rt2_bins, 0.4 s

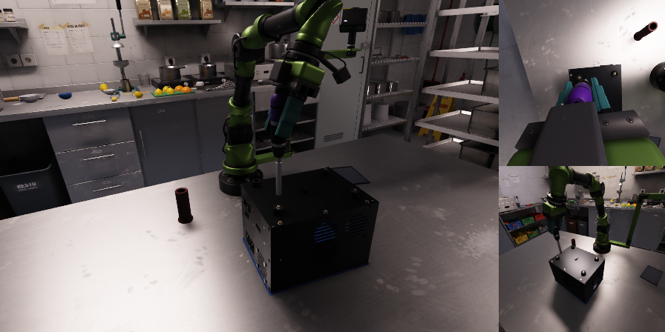R 434 -99 361, 0 -38 -92, -100 4 -1, 34. Camera 886 -369 524, -83 38 -42, 43 90 -3

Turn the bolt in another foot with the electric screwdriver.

0 143 119 123 128 128 128 255
